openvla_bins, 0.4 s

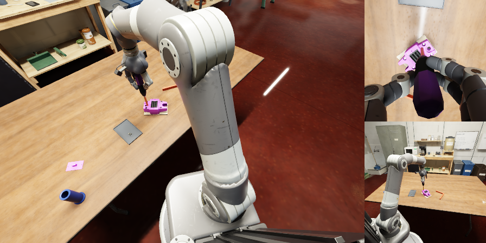R -200 -188 743, 1 50 87, -78 -54 31, 22, tips 0 -25 174, 30 10 175, 0 21 178, -30 99 175. Base. Camera 723, 0 -57 -82

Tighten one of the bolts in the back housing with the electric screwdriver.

129 126 131 128 128 128 11 128 128 128 128 128 128 128 128 128 128 128 128 128 128 128
